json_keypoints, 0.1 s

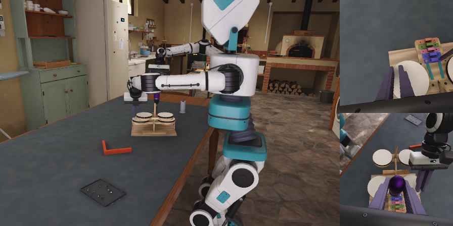R 479 -133 1004, -13 60 -79, 98 21 0, 35. L 585 -72 854, 20 -46 -86, -92 -39 0, 13. Base. Camera -5 1240 1311, 27 -92 -29, -96 -29 4
{"right": {"points": [493.9, -204.8, 1099.2, 452.0, -139.1, 1003.9, 505.6, -127.7, 1004.0]}, "left": {"points": [561.9, -16.8, 957.9, 570.3, -78.7, 854.1, 600.3, -66.0, 854.1]}, "base": [0.0, 0.0, 0.000]}

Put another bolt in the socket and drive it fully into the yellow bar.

{"right": {"points": [494.2, -206.6, 1096.3, 457.1, -139.8, 1001.1, 501.1, -130.5, 1001.1]}, "left": {"points": [561.6, -16.9, 953.3, 569.4, -78.3, 849.2, 599.5, -65.6, 849.1]}, "base": [-0.1, 0.0, 0.000]}
